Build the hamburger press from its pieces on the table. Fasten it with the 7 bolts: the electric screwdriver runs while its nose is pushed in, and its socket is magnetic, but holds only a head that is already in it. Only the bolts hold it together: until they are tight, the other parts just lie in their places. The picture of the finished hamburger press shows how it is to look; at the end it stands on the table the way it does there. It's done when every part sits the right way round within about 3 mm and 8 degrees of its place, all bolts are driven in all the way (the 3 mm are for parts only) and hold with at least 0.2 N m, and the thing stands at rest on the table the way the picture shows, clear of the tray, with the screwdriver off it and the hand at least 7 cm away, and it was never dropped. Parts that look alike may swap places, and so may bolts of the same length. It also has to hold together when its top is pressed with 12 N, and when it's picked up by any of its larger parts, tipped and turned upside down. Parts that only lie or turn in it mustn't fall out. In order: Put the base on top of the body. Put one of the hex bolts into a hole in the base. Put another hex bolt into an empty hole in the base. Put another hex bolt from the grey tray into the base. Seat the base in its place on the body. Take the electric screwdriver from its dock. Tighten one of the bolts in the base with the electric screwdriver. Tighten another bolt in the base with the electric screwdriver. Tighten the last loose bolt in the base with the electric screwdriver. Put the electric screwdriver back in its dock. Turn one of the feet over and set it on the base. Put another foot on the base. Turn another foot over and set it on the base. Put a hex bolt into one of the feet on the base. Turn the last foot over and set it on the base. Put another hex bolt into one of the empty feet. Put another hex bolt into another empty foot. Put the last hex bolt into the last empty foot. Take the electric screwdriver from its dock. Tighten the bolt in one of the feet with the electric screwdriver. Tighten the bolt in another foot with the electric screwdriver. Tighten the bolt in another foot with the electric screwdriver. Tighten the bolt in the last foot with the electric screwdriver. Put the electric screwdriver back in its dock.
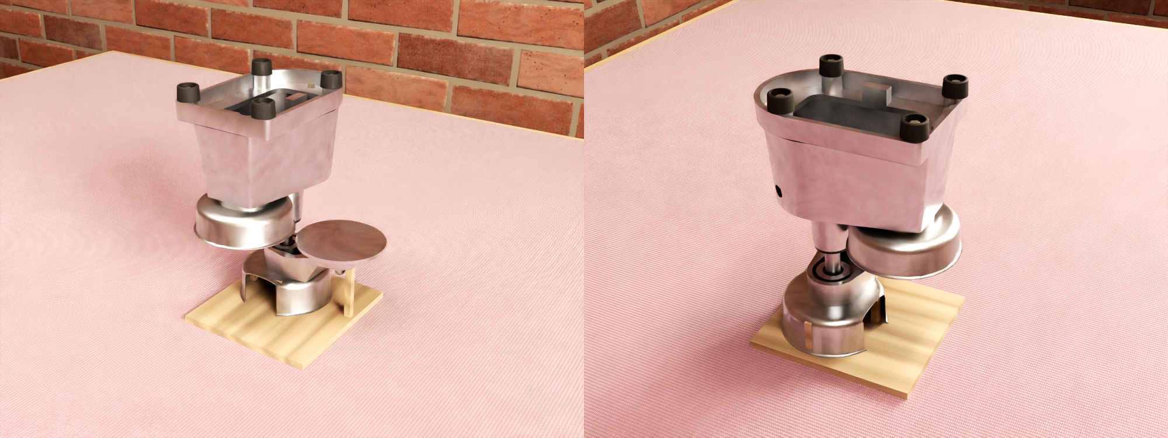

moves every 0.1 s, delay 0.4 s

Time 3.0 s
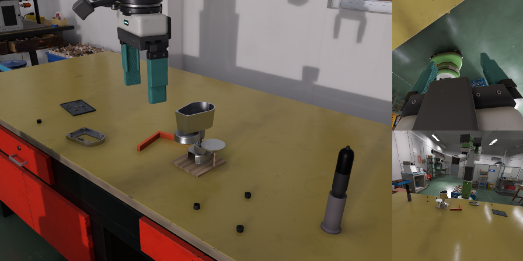C525 R482555401500600500552500415094e458517477

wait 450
B501501500
B504504503
B508510507
B513517511
B518524515
B523529519
B527534522
B530539524
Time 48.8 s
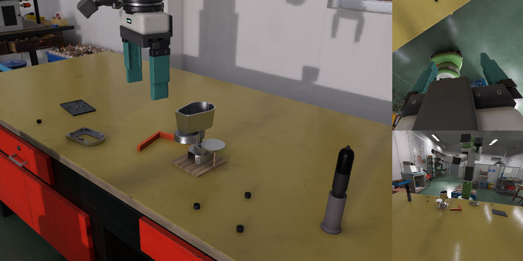C525 R482555410500600500554500416094e456517486

B532542526
B534544528
B535546529
B535547530
B534545529
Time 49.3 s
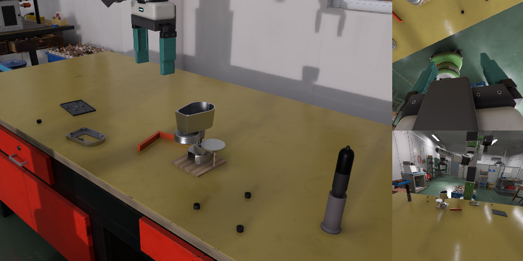C525 R482555450500600500561500421094e449517523

B533543527
B531540526
B528536523
B524532520
B520526517
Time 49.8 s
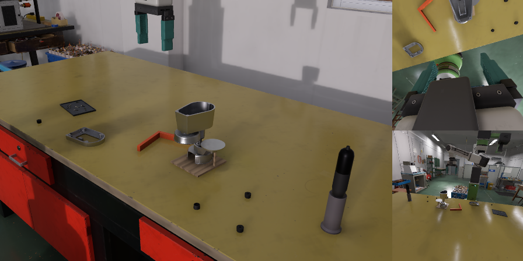C525 R476555499500600500569500428094e435517568

B516520513
B511513508
B505506504
hold
hold
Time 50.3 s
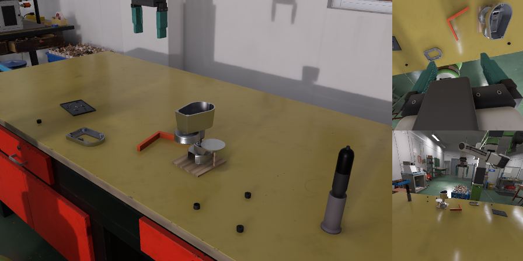C525 R469555531500600500574500433094e423517597

hold
hold
hold
hold
hold
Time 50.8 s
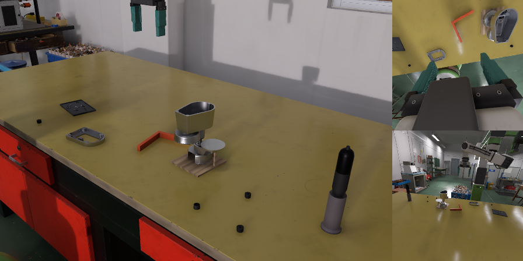C525 R468555534500600500575500434094e422517600

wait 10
R500499500
hold
hold
Re503505500
Re504508500
Re505509500
Re505507500
Re505508499
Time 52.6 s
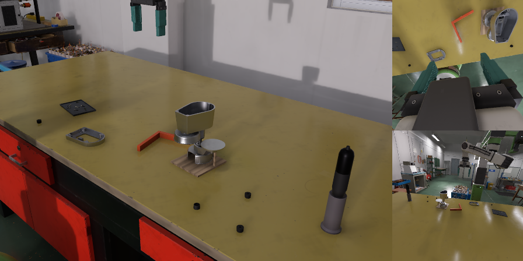C525 R468555534500600500575500434094e422517599

Re505508499
Re504508499
hold
Re503507499
hold
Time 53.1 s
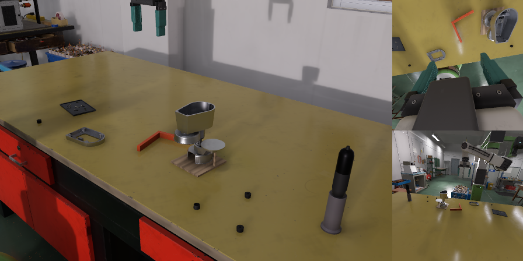C525 R468555534500600500575500434094e425522599

hold
R500500500e503503500
hold
R500500500
hold
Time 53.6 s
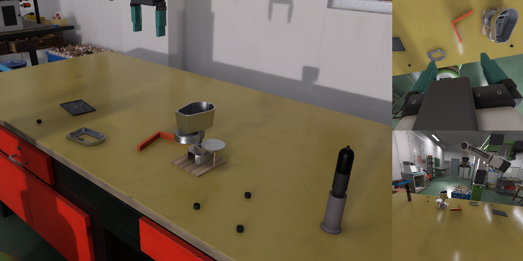C525 R468555534500600500575500434094e426524599

hold
hold
hold
hold
hold
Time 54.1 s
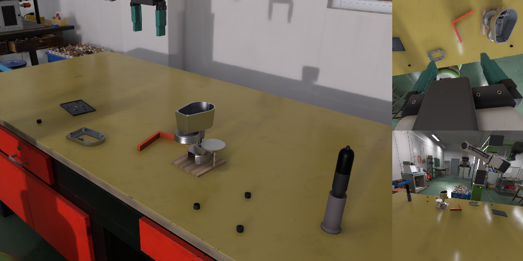C525 R468555534500600500575500434094e426525599

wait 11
R499500500500501500500
R496502501500505500500e496494505
R492504503500511500500e490487510
R486507506500518500500e485481514
R482509508500524500500e480477517
R480512510500528500500e477474518
R480511511500530500500e476478516
R481513512500531500500
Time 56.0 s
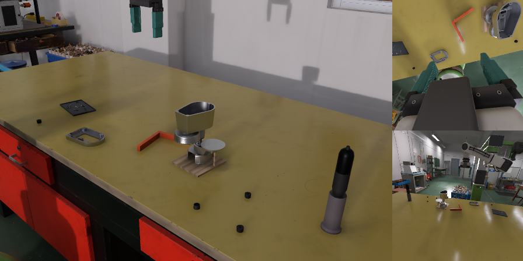C525 R465557535500600500564500423094e423520603

R482512512499532501500e479506512
R483512513500532501500
R485514513500532500500
R487513513500532500500e480510509
R488514512500532500500
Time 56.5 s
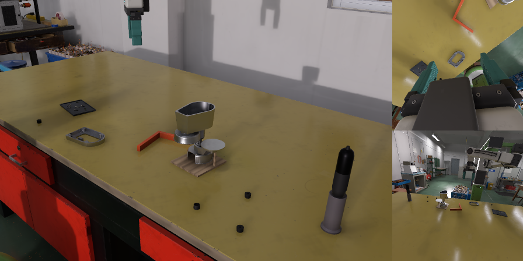C525 R455564541500600500513500401094e411515611

R490514512500532500500e482507507
R491513511500532500500
R492514511500532500500e484506505
R493513509500532500500e485503504
R494513508500532500500e488504502
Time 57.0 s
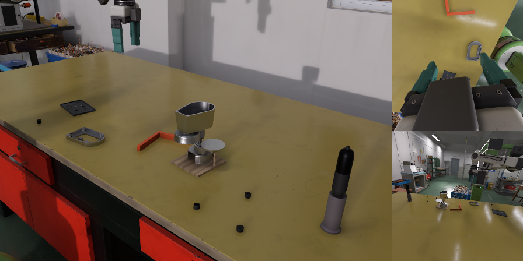C525 R448571548500600500456500410094e401520616

R496512506500532500500e490504502
R497513505500532500500e492503501
R497513504501532500500e494503501
R497513502500532500500e496503501
R497512501500532500500e497502501
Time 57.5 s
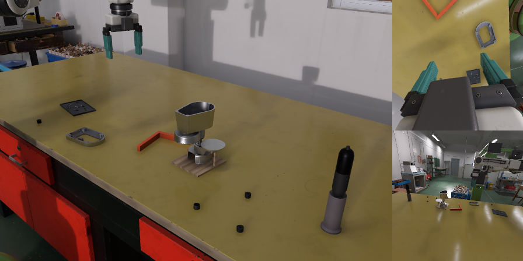C525 R444579553500600500413500450094e393523618

R497514499500532500500e499502500
R497515497500532500500e501503499
R497513496500532500500e502502499
R497513494500532500500e503502499
R497514493500531500500e504502499
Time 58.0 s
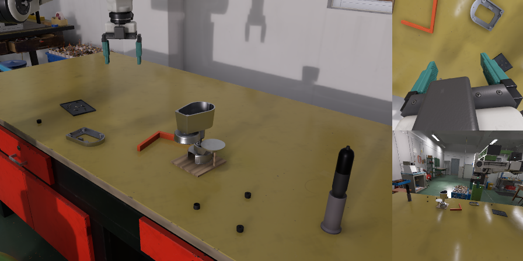C525 R443586554500600500400500507094e391524618

R496514493500531500500e504502499
R494513492500532500500e505501499
R492514489500532500500e506501498
R491514487500532500500e508501497
R490513487500532500500e509502497
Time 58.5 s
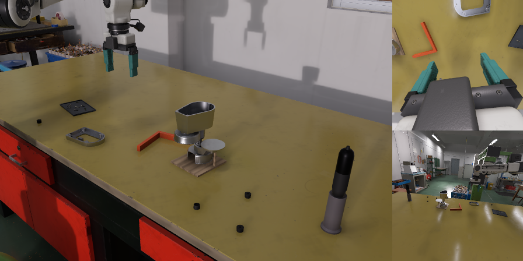C525 R441593551500600500421500561094e393525617

R489512487500532500500e510501497
R488514486499532500500e511501497
R487514486499531500500e511501496
R485513486500531500500e511500495
R483513486500532500500e511500495
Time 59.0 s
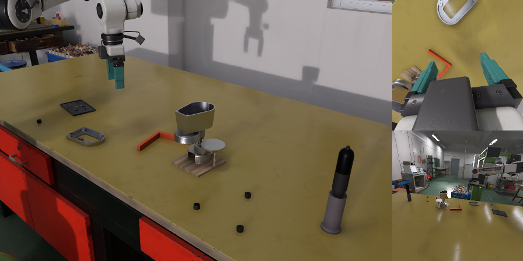C525 R436601545500600501469499595094e398526616

R482512487500531500500
R481511489500529500500e512499495
R482511490500526500500
R485508492500521500500e509499495
R489506494500514500500
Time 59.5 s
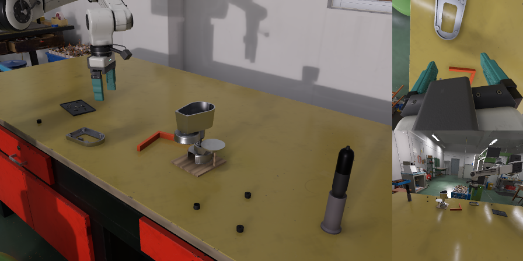C525 R428608538500600500527500596094e404526613

R494503497500507500500
R498501499
hold
hold
hold
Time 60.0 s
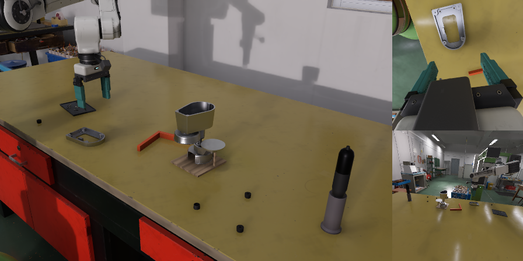C525 R421612534500600500557499582094e409526611

hold
hold
hold
hold
hold
R500500500500501500500
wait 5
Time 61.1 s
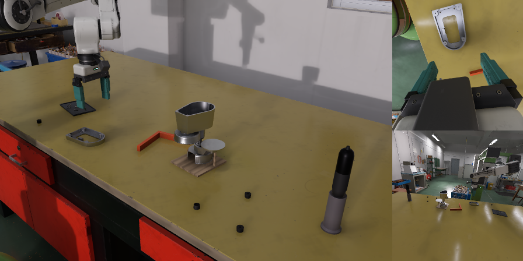C525 R421612534500600500557500582094e409527611

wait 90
R500498500
R500493500
R500485500e500485500
R500477500e501477500
R500472499e502472500
R500471499e502471501
R500472500e501472501
R500476501e501476501
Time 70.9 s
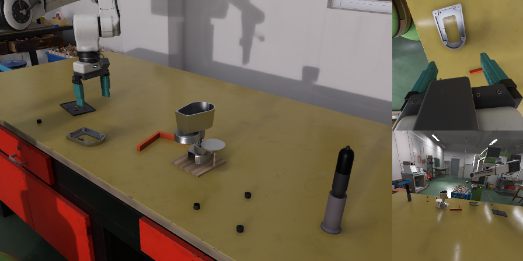C525 R421608534500600500557500582094e408521611

R499482500e502482502
R500490500
R500497500
hold
hold
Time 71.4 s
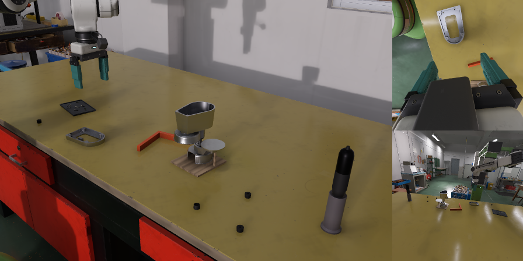C525 R421594534500600500557500582094e408507611

hold
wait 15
R498507501
R496518502500499500500
R494529502
R492538502
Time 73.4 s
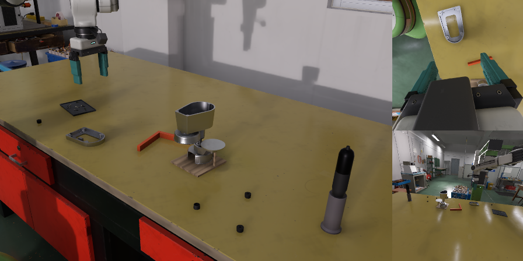C525 R421592534500600500557500582094e408507611

R490543503
R490544504500499500500
R490544505
R490544504
R490543504
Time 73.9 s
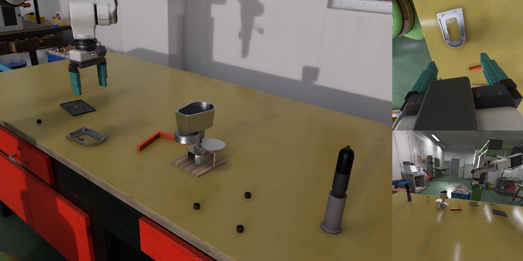C525 R418606535500600500557500582094e409520612

R490543504500499500500
R493536503
R496526501
R499515500
hold
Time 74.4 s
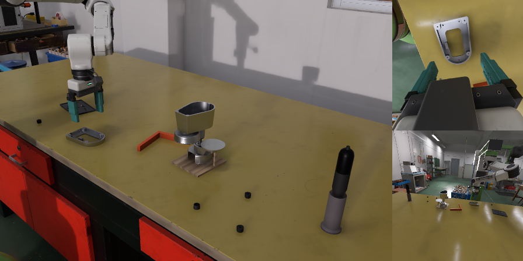C525 R413630537500600500556500583094e406538612

R500500500
hold
hold
hold
hold
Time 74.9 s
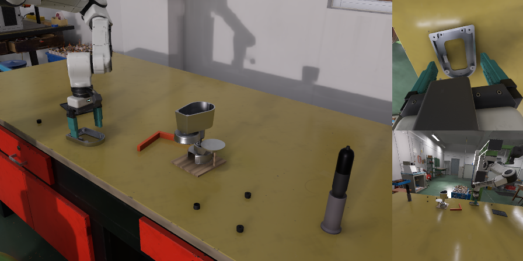C525 R411640538500600500555500583094e405543611

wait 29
R500501500
R500505499
R500510499
R499512499
R499511500e497510499
R500510500
R500509500
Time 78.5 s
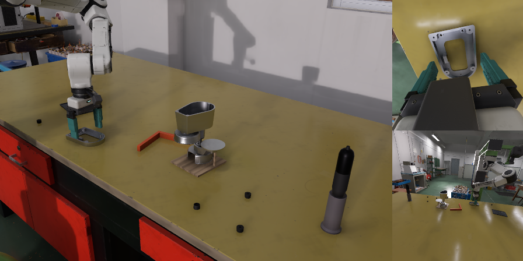C525 R411642538500600500555500583094e405544611

hold
R500502500
hold
R500500500500500500460
R500499500500500500460
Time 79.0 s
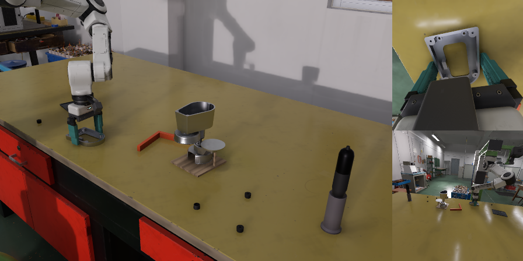C525 R411647538500600500555500583094e404548610

R500499500500500500460
hold
R500500500500500500460
R500500500500500500490
R500500500500500500490
R500500500500500500490
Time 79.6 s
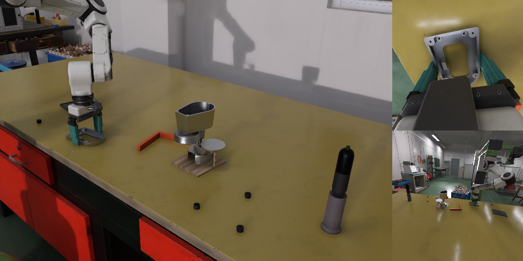C525 R411647538500600500555500583086e404548610

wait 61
R500494500
R501484499
R507473496500497500500
R517465491500492500500
R525461488500488501500e510488498
R529461487500486500500
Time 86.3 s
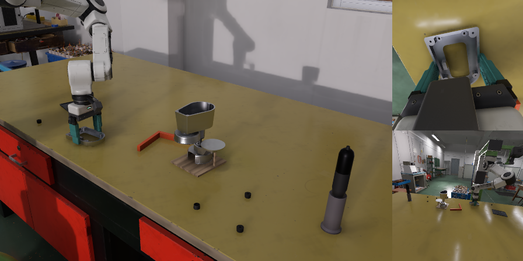C525 R411644538500600500555500583085e405546610

R532462488500484500500
R533463487500484500500
R533464487500484500500
R533464487500485500500
R533464487500485500500
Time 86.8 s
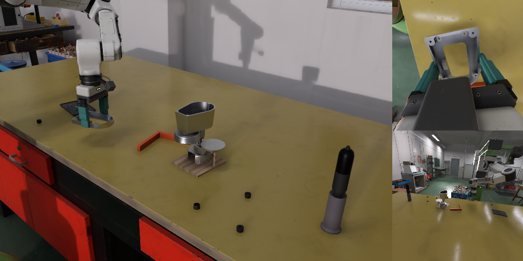C525 R424625532500600500536500593085e411539609

R533465487500484499500
R532465486500484499500
R532463485500484500500
R532462485500484500500e521480484
R532463486500485500500
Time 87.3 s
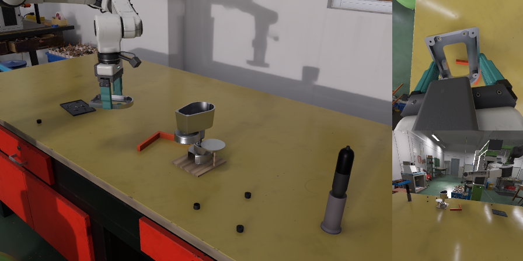C525 R442605525500600500507500600085e421533604

R535467486500484500500
R539473484500483500500e522485479
R543478482500483499500
R545484481500483499500
R546491481500483499500e523495471
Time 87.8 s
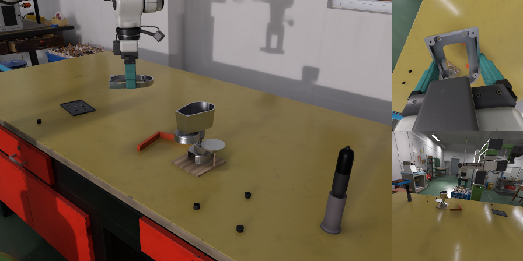C525 R459586517500600500478500598085e432524595

R546498482500483500500
R546503482500483500500
R546508482500484499500e520504467
R542508484500486499500
R534507486501489499500
